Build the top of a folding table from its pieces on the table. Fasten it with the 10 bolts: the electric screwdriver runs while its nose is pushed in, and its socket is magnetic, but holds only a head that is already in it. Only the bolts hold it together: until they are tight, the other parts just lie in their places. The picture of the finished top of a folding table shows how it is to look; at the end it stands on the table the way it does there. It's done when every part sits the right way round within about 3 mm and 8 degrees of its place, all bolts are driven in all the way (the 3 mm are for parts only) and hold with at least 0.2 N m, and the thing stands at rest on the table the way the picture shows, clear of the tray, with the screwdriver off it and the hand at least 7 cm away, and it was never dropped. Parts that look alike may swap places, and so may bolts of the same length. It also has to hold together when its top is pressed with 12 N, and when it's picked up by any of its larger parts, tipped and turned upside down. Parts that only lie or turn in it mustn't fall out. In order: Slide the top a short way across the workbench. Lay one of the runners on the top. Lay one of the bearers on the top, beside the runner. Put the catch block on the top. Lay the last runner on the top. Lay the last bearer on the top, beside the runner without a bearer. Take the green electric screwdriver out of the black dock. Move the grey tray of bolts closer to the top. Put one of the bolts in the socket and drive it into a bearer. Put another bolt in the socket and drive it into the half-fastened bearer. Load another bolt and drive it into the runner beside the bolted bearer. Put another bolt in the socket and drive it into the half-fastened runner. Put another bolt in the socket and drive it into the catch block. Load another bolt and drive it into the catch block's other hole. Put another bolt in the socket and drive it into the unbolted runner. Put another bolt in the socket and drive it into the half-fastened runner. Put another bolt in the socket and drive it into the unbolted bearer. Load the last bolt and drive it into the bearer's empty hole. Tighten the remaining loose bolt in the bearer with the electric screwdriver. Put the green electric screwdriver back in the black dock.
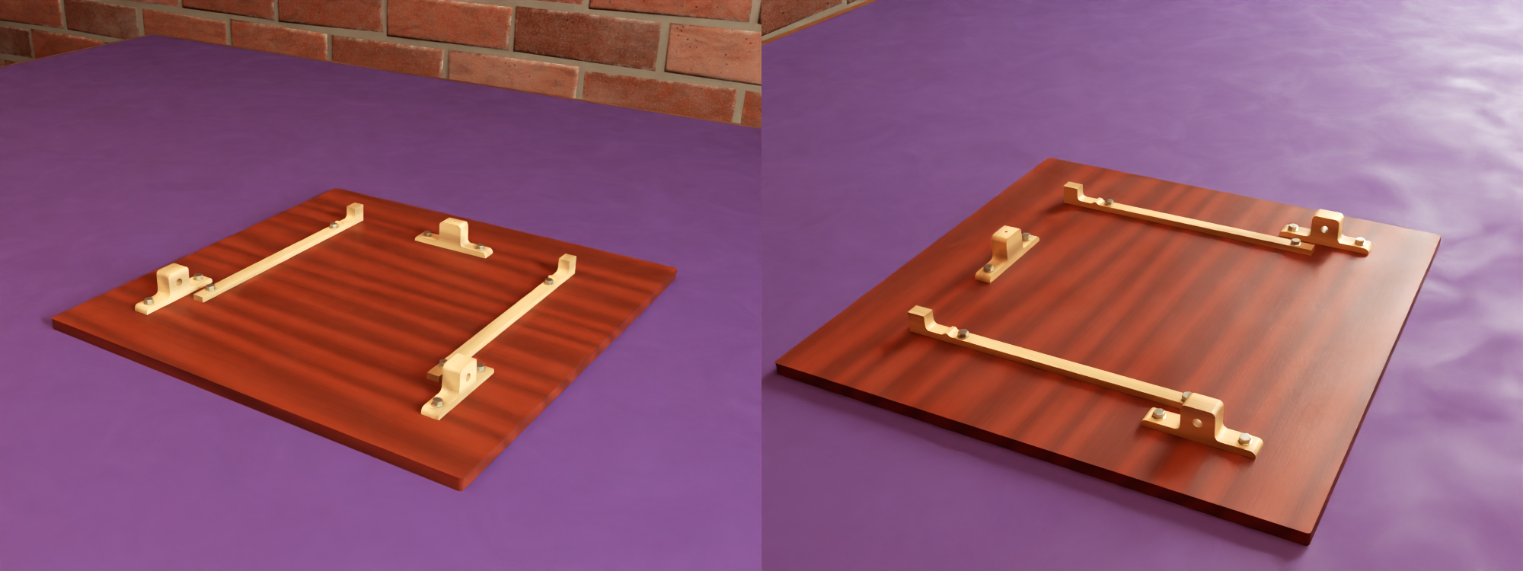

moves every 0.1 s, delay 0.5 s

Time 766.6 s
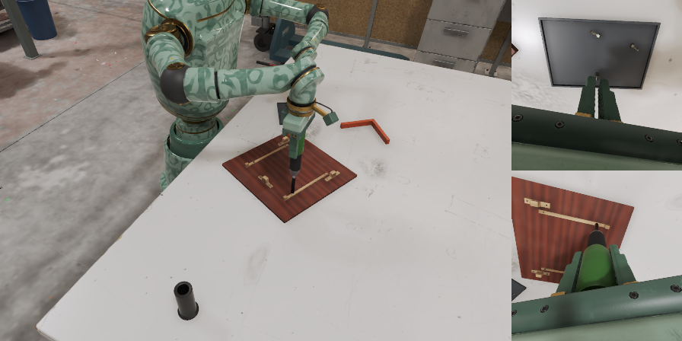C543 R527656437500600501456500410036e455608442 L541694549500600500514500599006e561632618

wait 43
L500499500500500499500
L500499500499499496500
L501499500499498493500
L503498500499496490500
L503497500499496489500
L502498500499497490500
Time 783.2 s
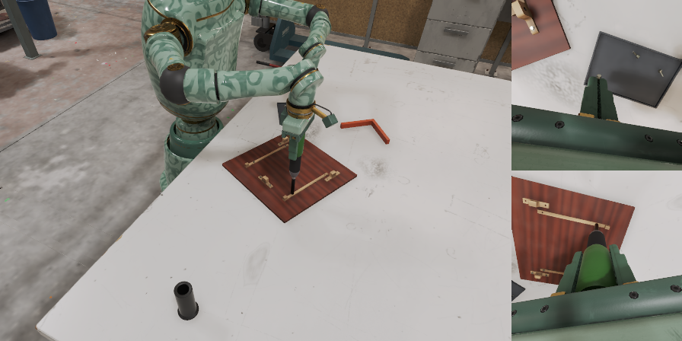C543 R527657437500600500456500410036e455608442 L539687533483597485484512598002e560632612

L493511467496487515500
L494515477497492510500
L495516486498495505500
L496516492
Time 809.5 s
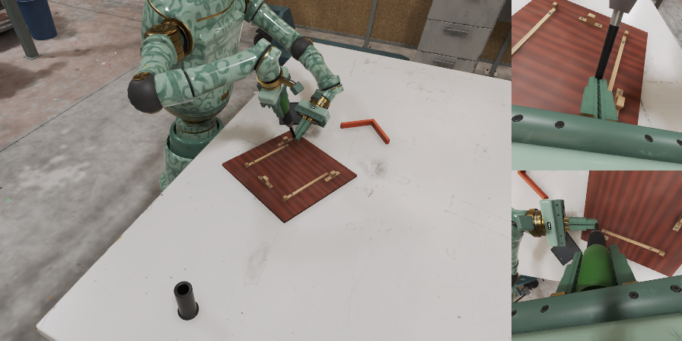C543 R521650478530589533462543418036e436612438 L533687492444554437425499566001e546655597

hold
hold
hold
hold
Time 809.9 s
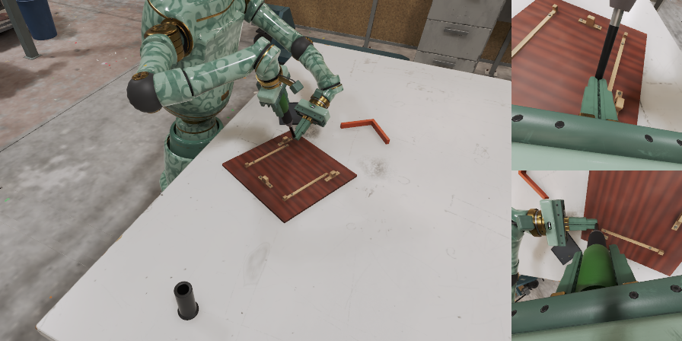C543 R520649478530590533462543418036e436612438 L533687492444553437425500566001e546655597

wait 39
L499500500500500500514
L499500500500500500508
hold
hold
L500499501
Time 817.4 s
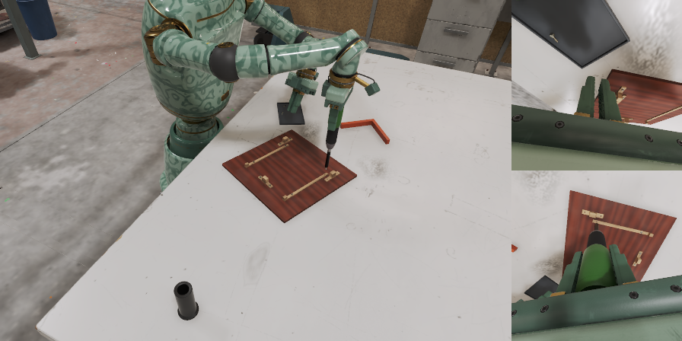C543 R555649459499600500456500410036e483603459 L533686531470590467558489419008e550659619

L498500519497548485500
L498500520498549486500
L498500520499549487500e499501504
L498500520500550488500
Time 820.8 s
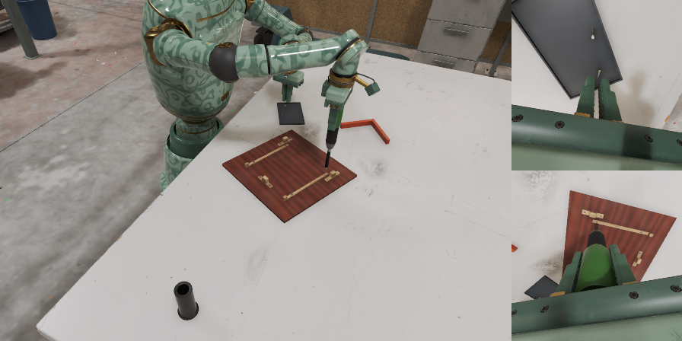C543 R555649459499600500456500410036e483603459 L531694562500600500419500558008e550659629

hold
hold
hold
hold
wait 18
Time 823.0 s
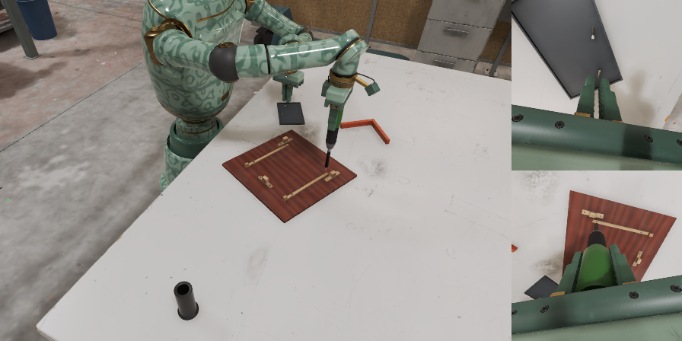C543 R555649459499600500456500410036e483603459 L531694562500600500419500558008e550659629

hold
hold
hold
hold
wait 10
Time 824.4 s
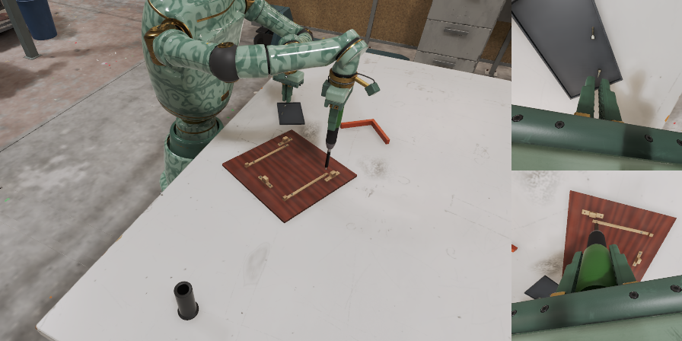C543 R555649459499600500456500410036e483603459 L531694562500600500419500558008e550659629

hold
hold
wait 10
R499501500 L499502500
R499505500 L499504500
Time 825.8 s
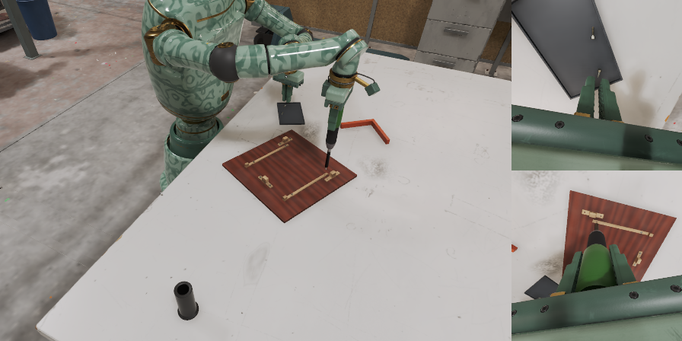C543 R555649459499600500456500410036e483603459 L531694562500600500419500558008e550659629

R499508500 L499507501500499500500
R499508501 L499509501500498500500
R499506501 L499509501
R500504500 L500507500
R500502500 L499505500
L499503500
R499499501
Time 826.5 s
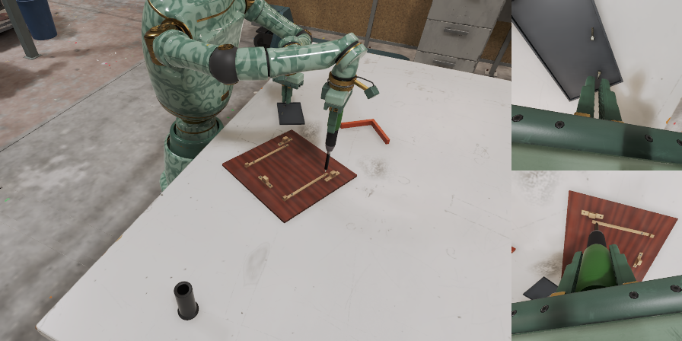C543 R555652458499600500456500410036e483604458 L531696562500600500418500558008e549661629

R499499501 L500500501500500500503
R499500501 L500500501500500500503
R499500501 L500500500500500500496
hold
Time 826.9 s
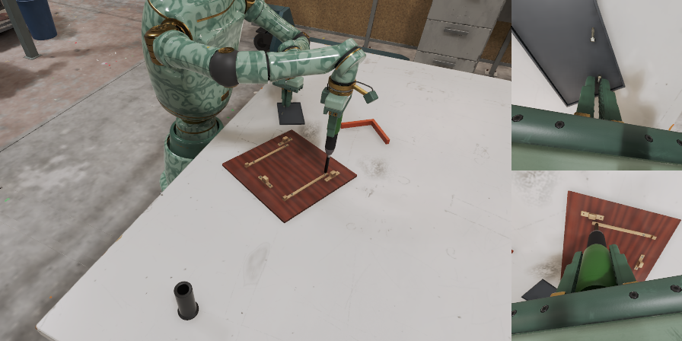C543 R555655458499600500456500410036e483606458 L530699562499600500418499557008e547663630

hold
hold
L499500501499500500495
hold
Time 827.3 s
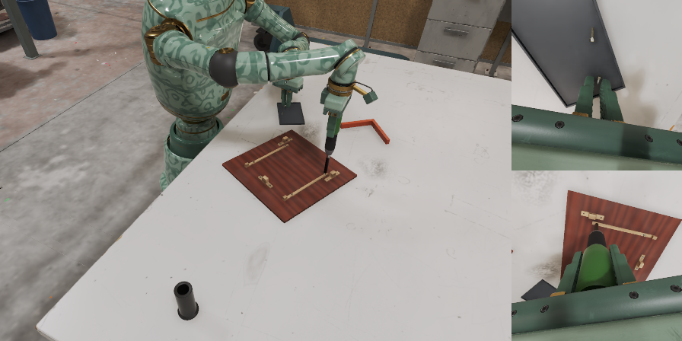C543 R555655459499600500456500410036e483606458 L530699562499600500418499557011e547664630

hold
hold
hold
hold
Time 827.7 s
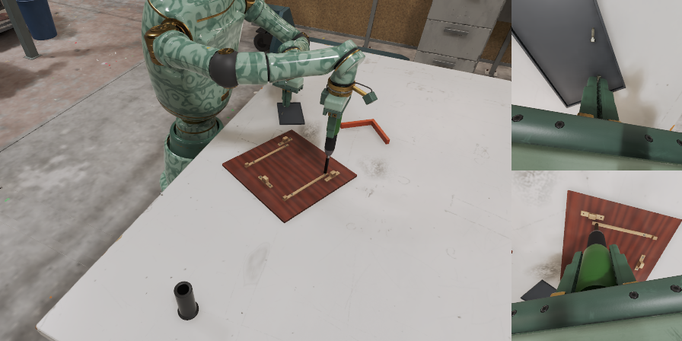C543 R555656459500600500456500410036e483606458 L531699562499600500418499557003e547664630

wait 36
R499499501 L499499500
R500500501 L499497500500499500500
R500501500 L499492500500493500500
R499502500 L500487500500487500500
R499503500 L500481499500478500500
R499505500 L500478497500469501500
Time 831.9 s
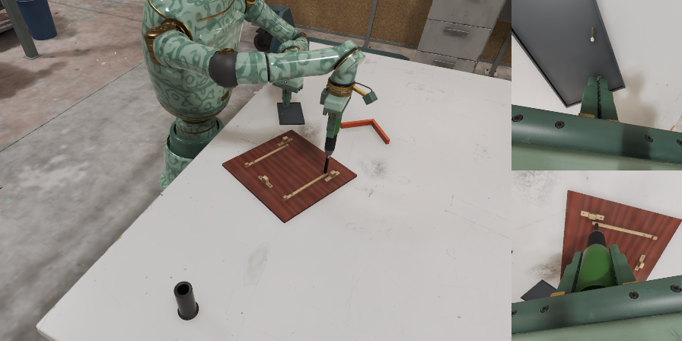C543 R555655459500600500456500410036e482606458 L530699562499600500418500557002e547664630

R499506500 L502479494500460502500e514475494
L503482490499454503500
R500504500 L503488485498451505500
R500504500501500500500 L505494482498450506500
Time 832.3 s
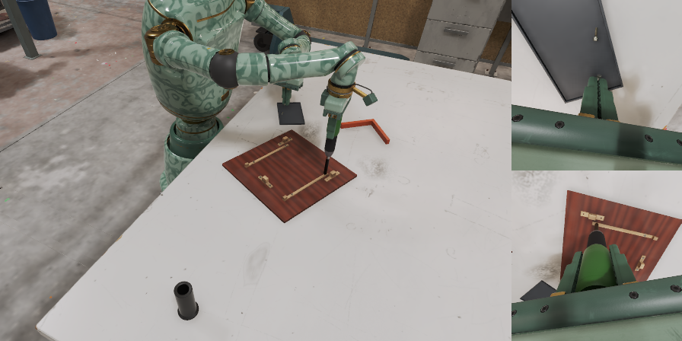C543 R555656459499600500456500410036e483607458 L530696562499600500412500548002e549661630

L506498480498451507500e502497493
L505499479499451508500
L505500479499450509500
L506499479500451510500
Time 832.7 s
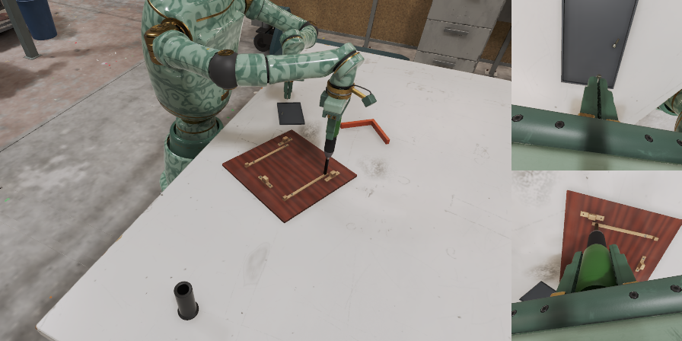C543 R554657459500600500456500410036e482607457 L531688559498600498400498494002e555650627

R500504501 L506500479501452511500e500500493
L506500478502451512500
R500504500 L506500478502452512500
L506499478503451513500
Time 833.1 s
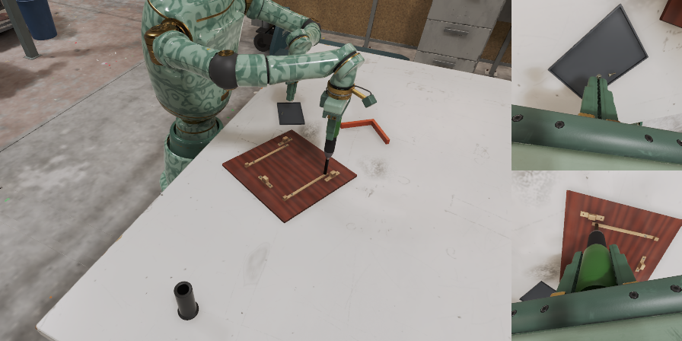C543 R555657459500600500456500410036e483607458 L533687551491599492431488429002e557647624

L506499479504452515500
R500504501 L506499479505453516500
L506499479506453516500e499499490
L506499479507453517500
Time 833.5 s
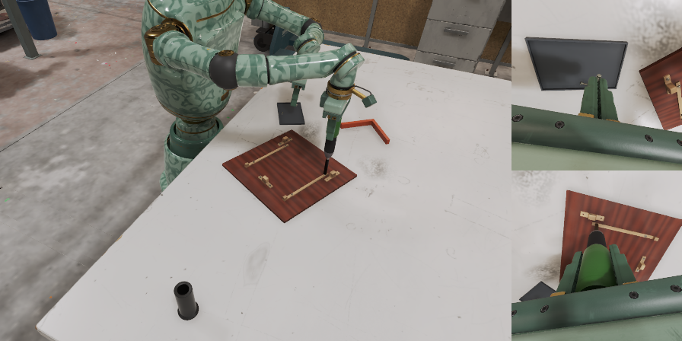C543 R555658459499600500456500410036e483607458 L536687542484597484498484401002e557646621

R499504500 L506499479508454518500
L506499479508454519500
L506500478509455520500
L506500479510456521500
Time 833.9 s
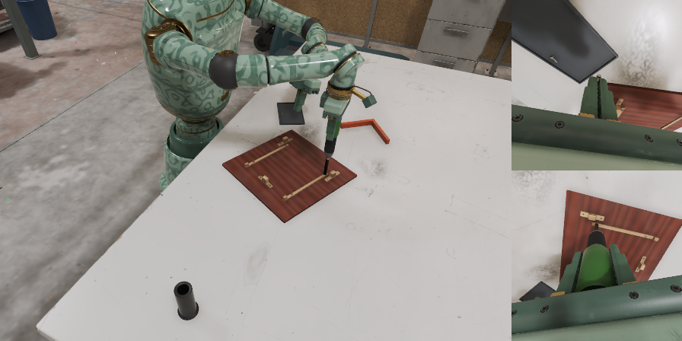C543 R555658459499600500456500410036e483608458 L539687533477595476565497424002e557644617

R500504501 L506499479510456521500
L506499479511456522500
L506500479512458523500
L506500479512458524500
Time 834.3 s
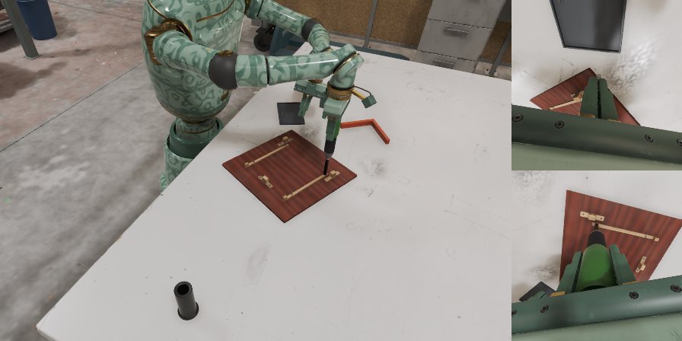C543 R554658459500600500456500410036e482608457 L541687524471591470596525484002e557643612

R500504500 L506499478513459525500
L507499478514459526500
L507499479515460526500
L506499479515461527500
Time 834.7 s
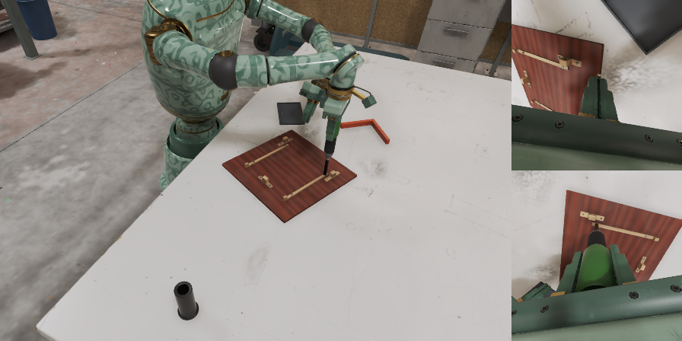C543 R555658459500600500456500410036e483608457 L544687515465586463572550548002e557641607

L505500479515463527500
L505502480515465526500
L503505482513471522500
L501509484511478518500
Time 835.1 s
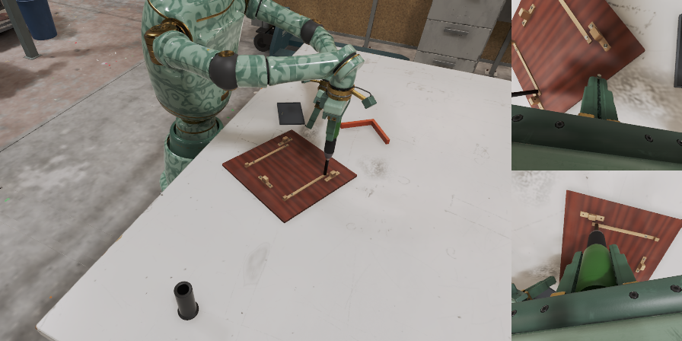C543 R555658459499600500456500410036e483608458 L546687505459580456510551585002e555640600

L499513488507485512500
L497515491504491506500
L497516494
L497515496500499501500
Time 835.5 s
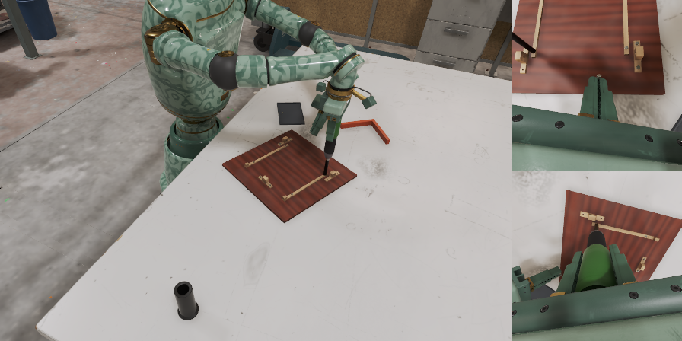C543 R555658458499600500456500410036e483608458 L549687496454574450446522582002e552639592

L498510498500500500500
L499507500
L500504500
R500504501
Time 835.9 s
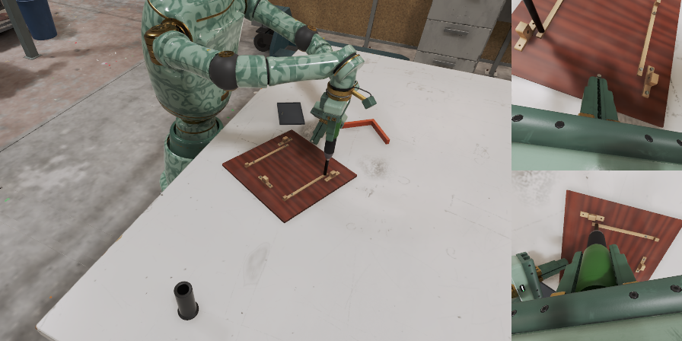C543 R555658458499600500456500410036e483608458 L548692491453571447426500567002e548641586

L500504500
hold
hold
hold
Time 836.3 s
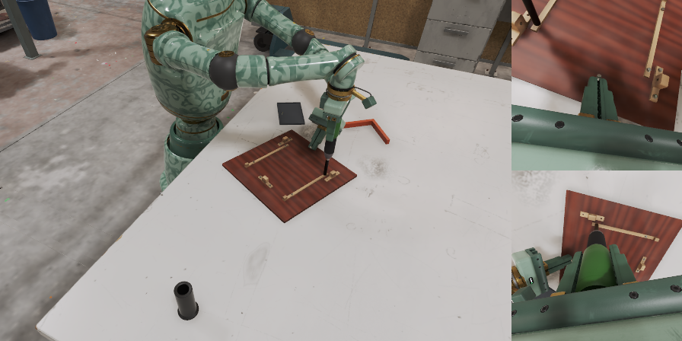C543 R555658458499600500456500410036e483608458 L547696489453570447425500566002e546643584

hold
hold
hold
hold
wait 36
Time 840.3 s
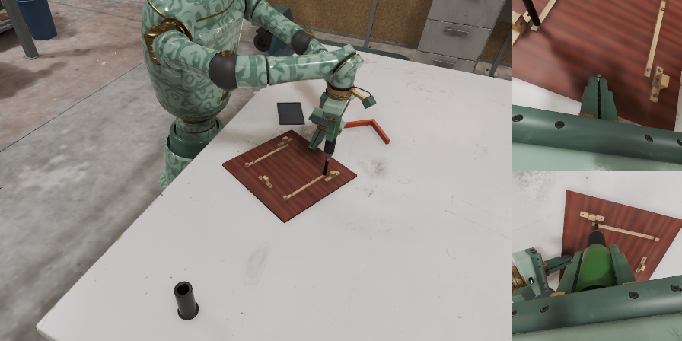C543 R554658459500600500456500410036e483608457 L547696489452570447425500566002e546643584

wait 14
R500503500
R500502500
R500499500501501500500
R499496501
R499491501
R498483501501500499500
R495477504502501498500 L499503501500500500500
R491478506504501497500 L499501501
R486478509507500494500e477489485 L499498501499500501500
R480478512509500492500 L500495501497500502500
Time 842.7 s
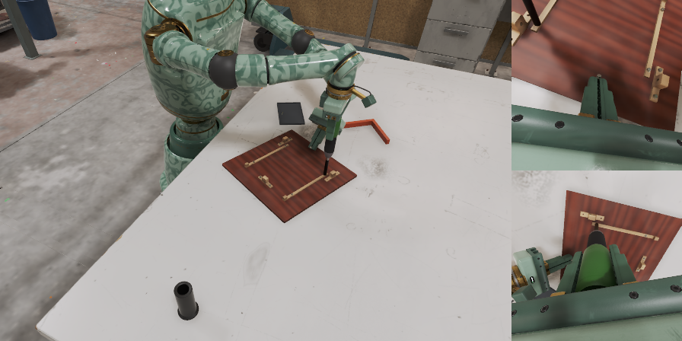C543 R554658459500600500456500410036e482607457 L548696489452570447425500566002e546643584

R474480516511500490500 L499490501495500504500
R470483518513500489500 L500487501494500505500
R471487518513500489500 L500486500494500506500
R474490518512500490500 L500486501494500506500
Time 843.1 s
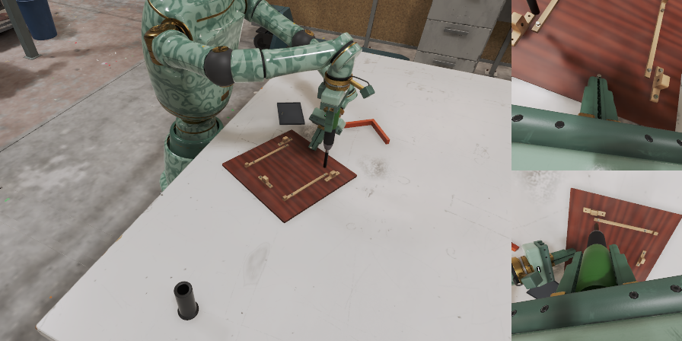C543 R552650460503600503455504411036e479604455 L548696489452569446425500566002e546644584

R480494516510499492500 L500487501494500505500
R486497513508499495500 L500489502495500504500
R492499508504500497500 L500493501497500503500
R497501504502500498500 L500496501498500502500
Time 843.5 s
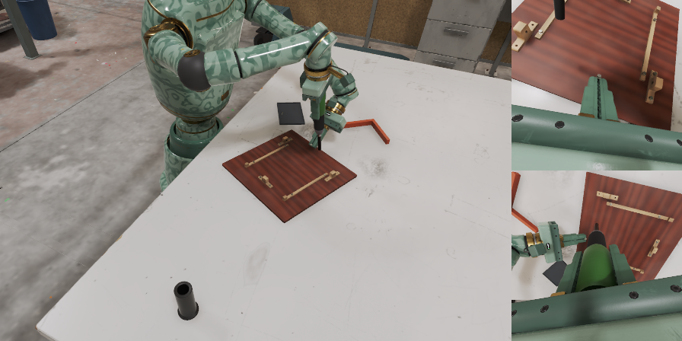C543 R543642466517597518457524413036e463603446 L548693489449564442425500566002e546644586

R499500502
L499499501
L499499500
hold
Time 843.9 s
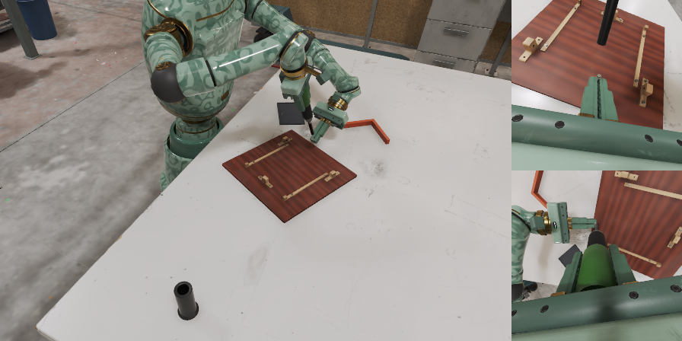C543 R534640472528590532461541417036e450607440 L548688490444555438425500566002e547646588

hold
hold
hold
hold
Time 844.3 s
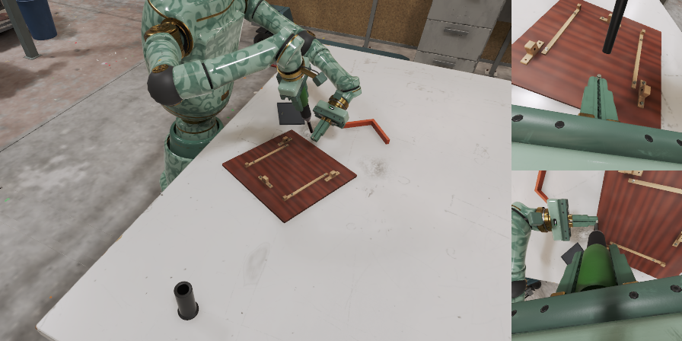C543 R533641473530589533462543418036e448608440 L548687490443553437425499566002e547646589

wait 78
R500499501
R500502502
R501506503
R502510504
R503512505
R503511505
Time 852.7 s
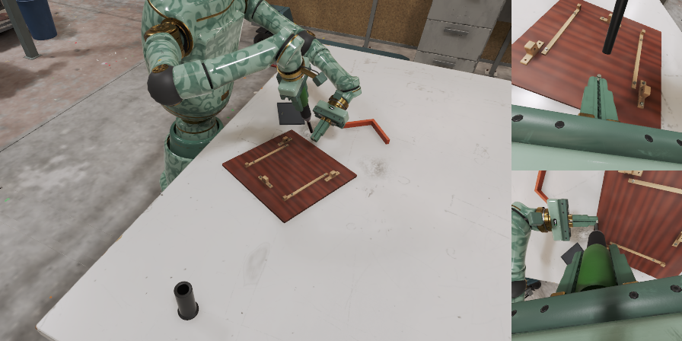C543 R533641473530589533462543418036e448608440 L548687490443553437425499566002e547646589

R503509504
R502507504 L500498501
R501505503
R501504503
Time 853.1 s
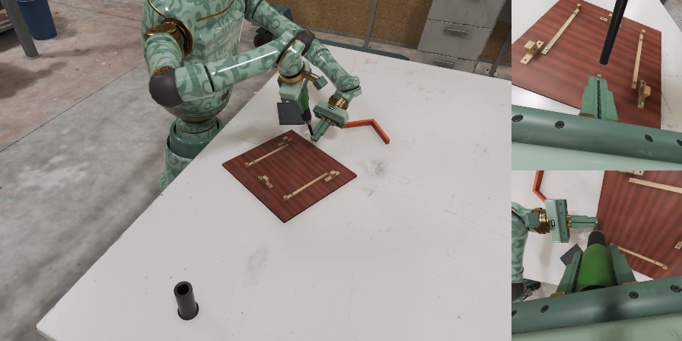C543 R534645475530589533462543418036e449609440 L548687490444553437425499566002e547646589

R500504502
R500503502
L498496499
hold
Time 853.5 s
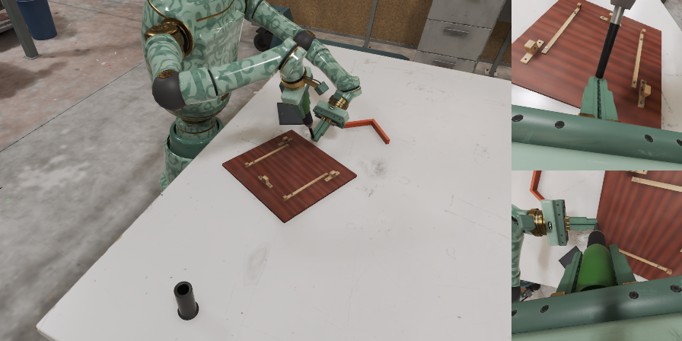C543 R536649476530589534462543418036e450611440 L548687490444553437425499566002e547646589

R499500501
R499497500
R498496500
R499497500
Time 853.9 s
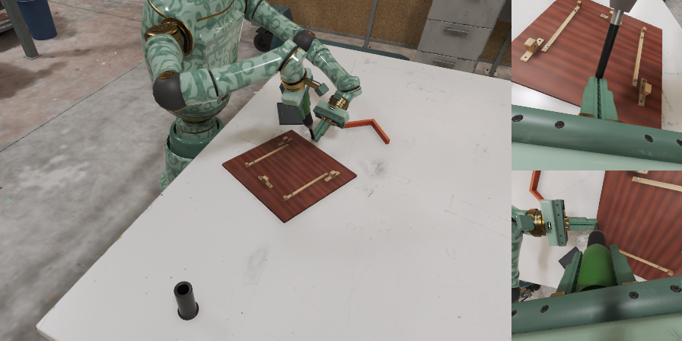C543 R536650476530589533462543418036e450612440 L548687490444554437425499566002e547646589

hold
hold
hold
R499499501
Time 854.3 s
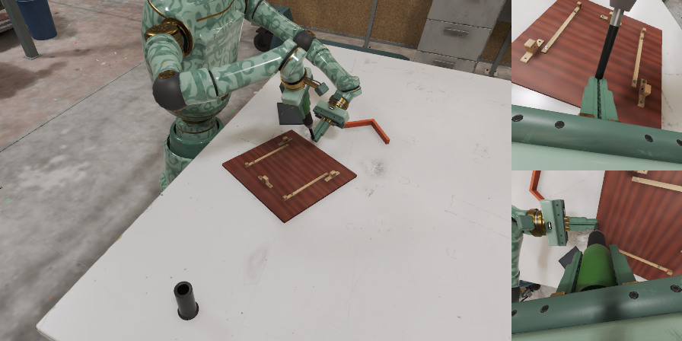C543 R536649476530589533462543418036e450612440 L548687490444553437425499566002e547646589

hold
hold
hold
hold
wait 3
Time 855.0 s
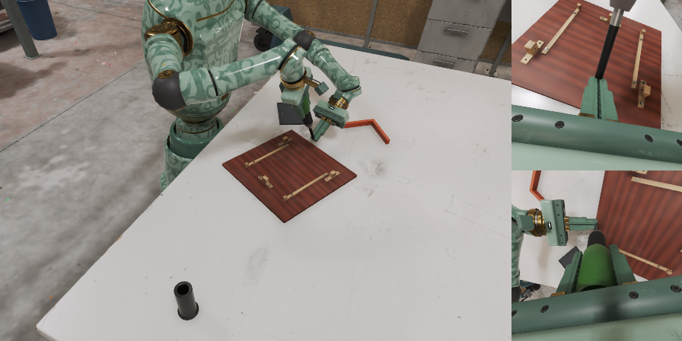C543 R536649476530589533462543418036e450611440 L548687490444553437425499566002e547646589

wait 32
L499499500499500500514
L499499500499500500507
hold
hold
L500500501500500500497
hold
L500499502
R499496500 L501497503
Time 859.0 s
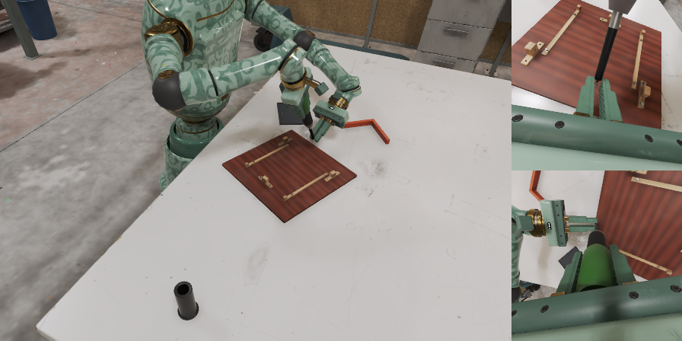C543 R536649476530589533462543418036e450612440 L548686490444553436425500566009e547646589

R499494498 L502495507500501498500
R500492494499500501500 L501494514500503494500
R502492489496501503500 L498495524501507488500
R508491485491501505500 L493496534502511481507e520487534
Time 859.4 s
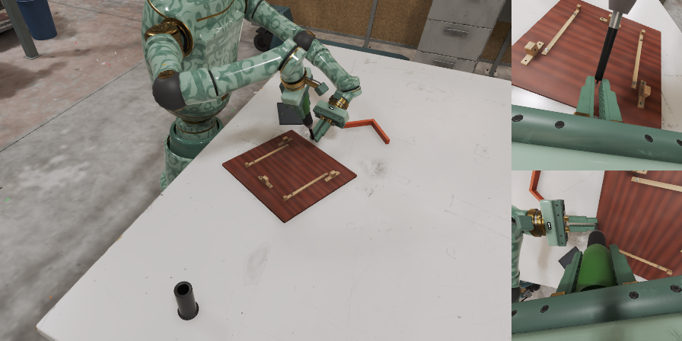C543 R536649476530589533462543418036e450612440 L548686490443553436425500566008e547646589

R514492483491500507500 L486498542503517474518
R520496479490500509500 L480501548504523469500
R524498476489500509500 L477503552506527467500
R526499474487500510500 L476504554509530467500
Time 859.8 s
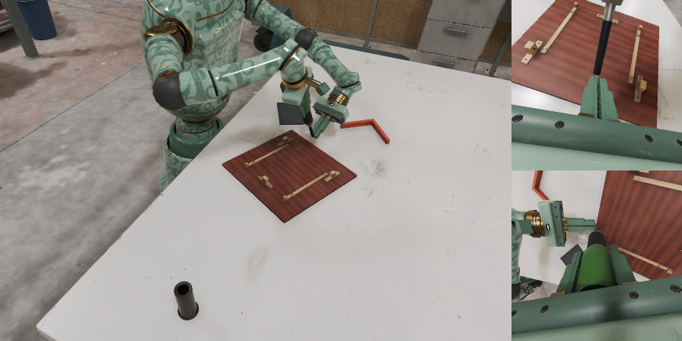C543 R536647475529589535462544419036e450611440 L548685494445556438427504569002e549646592

R524500475487500510500 L476504554511532469500
R522501478489500508500 L477504554513534471500
R518504482491500506500 L479505551514533475500
R512505487493500505500 L482508543514528480500
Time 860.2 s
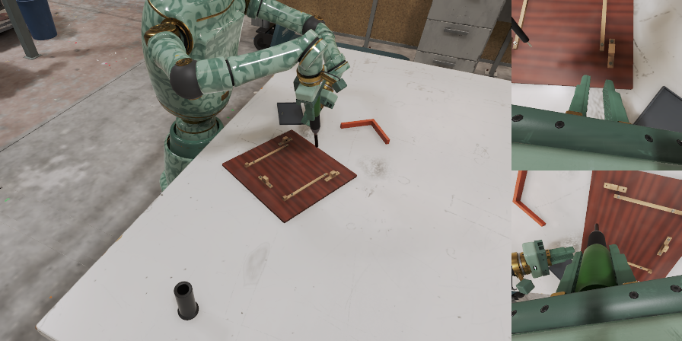C543 R543646467517596522458527414036e461606444 L542685512458579455454525585020e557639607

R507505492495500503500 L486511533512521486500
R503503497 L490512521508514491500
R500501499 L494510512505509495500
R499499500 L497508505
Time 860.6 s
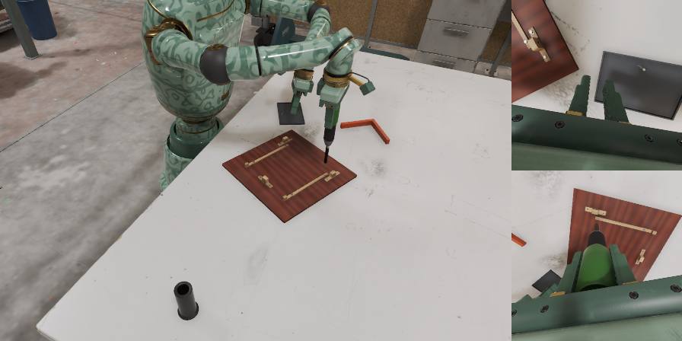C543 R553647457504600506455507411036e478602455 L533687534483597482509519598020e561627613

L499505502
L499502500
hold
hold
